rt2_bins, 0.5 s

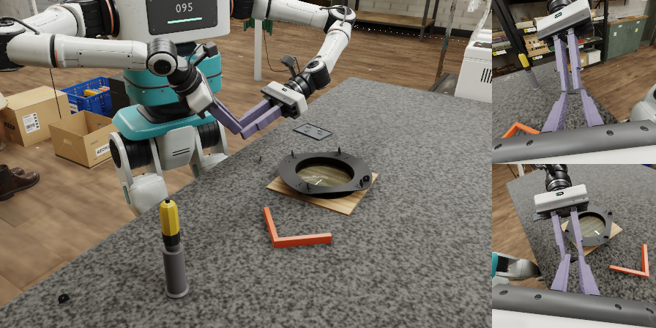R 407 -10 957, 0 66 -75, 94 -27 -23, 17. L 405 11 937, 0 -92 -38, -100 0 1, 31. Base. Camera 1240 -520 1400, -73 48 -49, 55 84 0

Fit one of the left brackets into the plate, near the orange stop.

0 128 128 128 128 128 128 226 127 145 135 128 128 128 194 128 128 128
